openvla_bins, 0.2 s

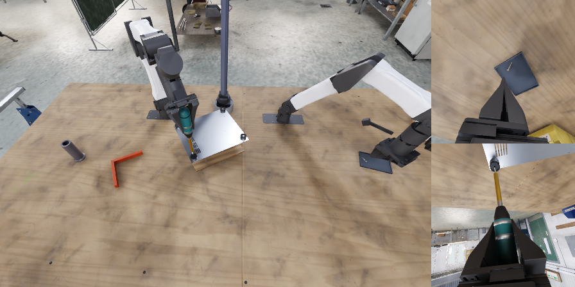R -91 -49 645, 35 92 19, 88 -39 27, 33. L 609 44 776, 3 62 78, 90 -36 25, 0. Camera 719, -4 -62 -78

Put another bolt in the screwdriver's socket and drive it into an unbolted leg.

128 131 131 127 128 128 78 128 128 128 128 124 122 0
